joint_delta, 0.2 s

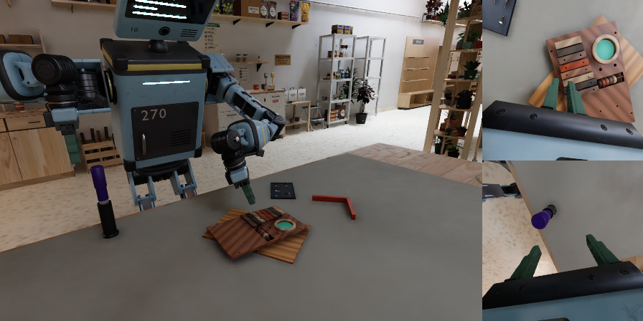R joints 118 77 -87 134 -81 96 -29, 338 -331 282, 0 0 -100, 100 -7 0, 85. L joints 77 20 -75 95 42 -106 124, 488 120 76, 19 30 -94, 84 -54 0, 16. Torso joints 458. Base. Camera 1143 -336 472, -80 51 -31, 55 83 -3

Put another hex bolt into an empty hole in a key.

R500499500500500500501500 L474589575548595538440500 B500500500
